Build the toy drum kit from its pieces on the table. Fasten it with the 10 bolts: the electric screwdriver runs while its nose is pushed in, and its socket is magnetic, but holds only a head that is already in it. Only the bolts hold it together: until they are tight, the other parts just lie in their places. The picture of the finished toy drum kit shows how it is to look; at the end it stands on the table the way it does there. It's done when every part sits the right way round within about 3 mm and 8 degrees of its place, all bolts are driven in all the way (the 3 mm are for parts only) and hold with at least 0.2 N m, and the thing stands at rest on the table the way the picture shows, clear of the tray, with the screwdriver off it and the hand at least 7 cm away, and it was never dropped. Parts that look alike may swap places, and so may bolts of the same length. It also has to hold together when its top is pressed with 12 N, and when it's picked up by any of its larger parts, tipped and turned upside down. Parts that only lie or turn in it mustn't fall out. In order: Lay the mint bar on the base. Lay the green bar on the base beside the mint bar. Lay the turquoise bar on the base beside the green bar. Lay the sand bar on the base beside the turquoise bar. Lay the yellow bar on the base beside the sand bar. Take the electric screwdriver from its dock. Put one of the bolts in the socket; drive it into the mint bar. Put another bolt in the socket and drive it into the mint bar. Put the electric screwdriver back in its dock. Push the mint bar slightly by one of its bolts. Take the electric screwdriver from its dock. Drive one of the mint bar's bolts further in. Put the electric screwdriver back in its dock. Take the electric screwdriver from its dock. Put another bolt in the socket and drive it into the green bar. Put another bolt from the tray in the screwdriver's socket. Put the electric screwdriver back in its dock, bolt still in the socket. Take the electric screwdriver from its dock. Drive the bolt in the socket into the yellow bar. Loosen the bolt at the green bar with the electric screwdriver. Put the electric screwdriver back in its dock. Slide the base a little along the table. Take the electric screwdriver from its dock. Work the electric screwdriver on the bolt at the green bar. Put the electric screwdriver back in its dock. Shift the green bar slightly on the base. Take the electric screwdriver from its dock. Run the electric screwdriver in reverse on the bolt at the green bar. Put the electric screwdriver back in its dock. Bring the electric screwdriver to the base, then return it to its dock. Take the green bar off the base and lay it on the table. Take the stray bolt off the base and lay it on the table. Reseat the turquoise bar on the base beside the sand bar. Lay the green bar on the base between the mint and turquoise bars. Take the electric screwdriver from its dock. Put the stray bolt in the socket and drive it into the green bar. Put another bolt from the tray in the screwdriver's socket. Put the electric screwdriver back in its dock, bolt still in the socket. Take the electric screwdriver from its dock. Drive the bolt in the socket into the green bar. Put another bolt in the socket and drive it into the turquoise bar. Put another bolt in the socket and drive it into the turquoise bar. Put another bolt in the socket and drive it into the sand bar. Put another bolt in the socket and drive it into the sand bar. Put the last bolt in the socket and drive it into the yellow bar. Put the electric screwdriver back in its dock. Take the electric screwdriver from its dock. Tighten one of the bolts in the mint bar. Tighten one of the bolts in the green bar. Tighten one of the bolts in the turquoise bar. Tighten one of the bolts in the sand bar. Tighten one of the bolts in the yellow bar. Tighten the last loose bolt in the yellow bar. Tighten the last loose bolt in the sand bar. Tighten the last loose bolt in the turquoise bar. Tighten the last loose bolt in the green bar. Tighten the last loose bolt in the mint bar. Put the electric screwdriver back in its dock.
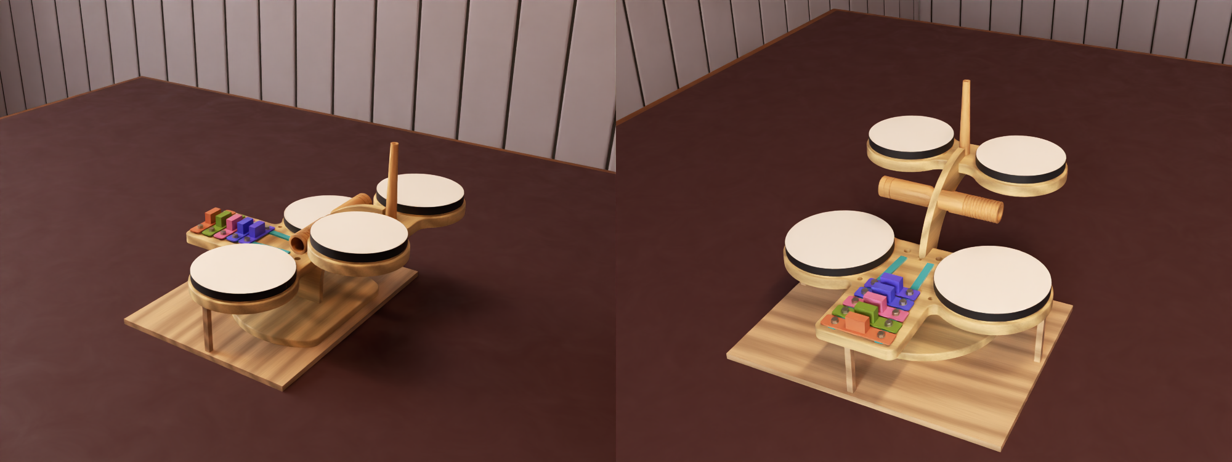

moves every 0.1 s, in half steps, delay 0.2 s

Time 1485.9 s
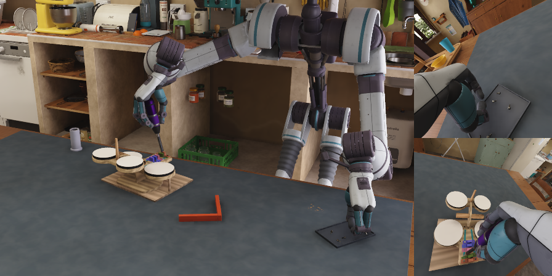C521 R453642655518598499409517462024t522535653i534578654m509582654e448628771 L605689550497600497496503600000t524455633i527428635m508446593e658689665

Rt500522493i499492497
Rt500521494
Ri499493498
hold
Ri498493498
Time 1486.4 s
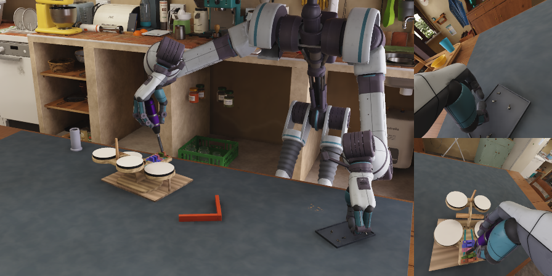C521 R453642655518598499409517462024t521535653i534578654m508582654e448628771 L605689550497600497496503600000t524455633i527428635m508446593e658689665

hold
hold
hold
hold
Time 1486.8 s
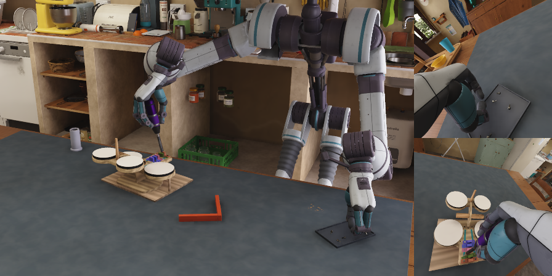C521 R453642655518598499409517462024t521535653i533578654m508582654e448628771 L605689550497600497496503600000t524455633i527428635m508446593e658689665

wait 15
R503504501
R506510501
R508514502
R507512500
R504508500
